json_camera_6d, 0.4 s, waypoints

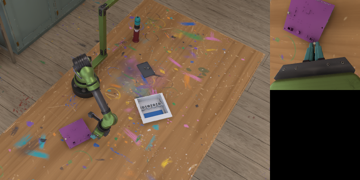R -223 246 1807, -47 46 76, 36 -68 64, 9. Camera 1657, 6 -58 -81
{"arm": {"position": [-0.223, 0.246, 1.807], "rotation": [-0.807, -0.571, -0.150, 0.363, -0.681, 0.636], "gripper": 0.009}}

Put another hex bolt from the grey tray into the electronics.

{"arm": {"position": [-0.224, 0.244, 1.807], "rotation": [-0.804, -0.567, -0.177, 0.367, -0.708, 0.603], "gripper": 0.007}}
